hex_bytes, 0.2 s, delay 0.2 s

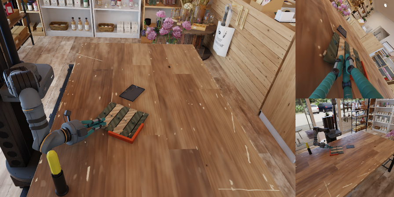R -176 769 817, 62 27 73, 17 -96 21, 9. Base. Camera 802, 4 60 80, 100 -6 0

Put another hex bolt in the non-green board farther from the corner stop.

7F980781B800800800EF9800800800
